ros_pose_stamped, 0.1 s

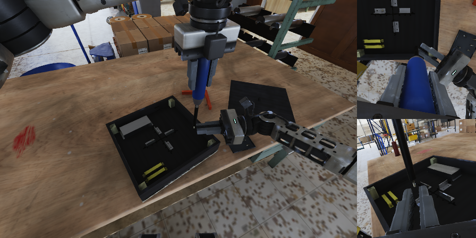R 421 -77 880, 0 99 -12, 100 0 0, 10. L 420 -57 1060, 0 1 -100, 34 -94 0, 31. Base. Head -1 48. Camera 119 -1 1267, 67 -1 -75, -1 -100 0
right_pose: {position: {x: 0.4207, y: -0.0773, z: 0.8804}, orientation: {x: -0.528, y: -0.528, z: -0.471, w: 0.470}}
right_gripper: {position: 0.0096}
left_pose: {position: {x: 0.4202, y: -0.0566, z: 1.0600}, orientation: {x: -0.985, y: -0.171, z: -0.002, w: 0.002}}
left_gripper: {position: 0.0314}
base: {forward: 0.0000, left: 0.0000, turn_left: 0.000}
head: {pan: -0.014, tilt: 0.842}

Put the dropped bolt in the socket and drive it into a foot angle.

right_pose: {position: {x: 0.4264, y: -0.1002, z: 0.8758}, orientation: {x: -0.548, y: -0.564, z: -0.442, w: 0.432}}
right_gripper: {position: 0.0098}
left_pose: {position: {x: 0.4226, y: -0.0296, z: 1.0710}, orientation: {x: -0.985, y: -0.171, z: -0.002, w: 0.002}}
left_gripper: {position: 0.0005}
base: {forward: -0.0001, left: 0.0001, turn_left: 0.000}
